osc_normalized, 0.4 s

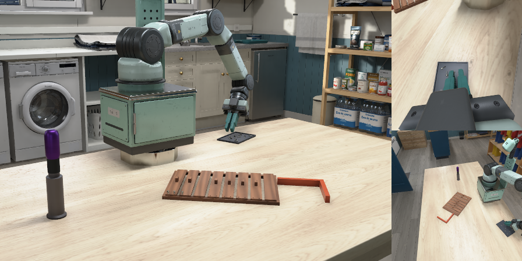R -34 396 805, 36 -61 -70, -87 -50 0, 10. Camera 1345 -839 1243, -77 59 -24, 61 79 1

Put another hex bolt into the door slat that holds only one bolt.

[-0.012, 0.010, -0.074, 0.000, 0.000, 0.000, 0.79]
